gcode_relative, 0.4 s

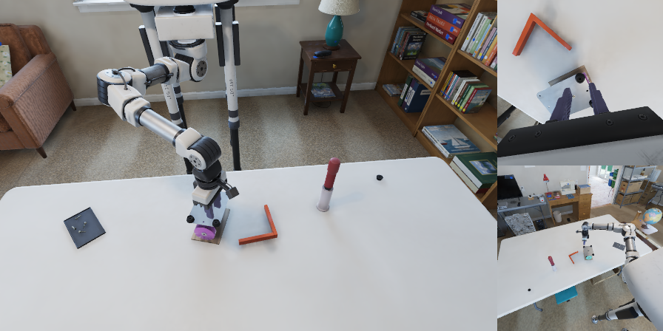R 788 66 166, 0 1 -100, 87 -50 -1, 33. Base. Camera 1331 127 851, -72 6 -69, 9 100 -1

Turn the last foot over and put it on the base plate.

G91 G1 X0.2 Y0.4 Z-0.2
M100 (base) -6.0 22.1 0.0
